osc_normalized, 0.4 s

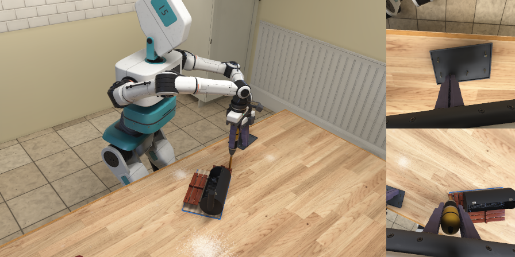R 536 -93 197, 1 0 -100, 0 -100 0, 36. L 510 178 17, 17 -3 -98, 16 99 0, 2. Base. Camera 935 -1310 1094, -37 75 -55, 88 48 6

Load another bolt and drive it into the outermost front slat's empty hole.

[0.002, 0.019, -0.005, 0.000, 0.000, 0.000, 0.59, 0.000, 0.000, 0.000, 0.000, 0.000, 0.000, 0.99, 0.000, 0.000, 0.000]
